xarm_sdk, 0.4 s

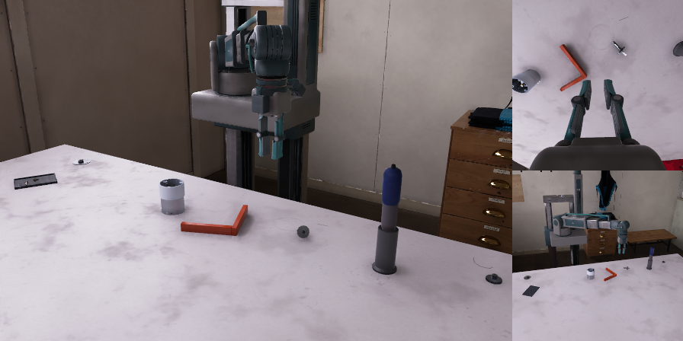R 525 429 197, 0 -1 -100, 10 99 -1, 22. Base. Camera 1387 972 515, -78 -53 -34, -56 83 0
arm.set_servo_cartesian([525.4, 428.6, 197.5, -179.5, -0.2, 174.2])
arm.set_gripper_position(195)
base.move(0.0, 0.0, 0.0)

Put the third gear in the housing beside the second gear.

arm.set_servo_cartesian([508.3, 539.2, 194.8, -179.9, -0.6, 174.9])
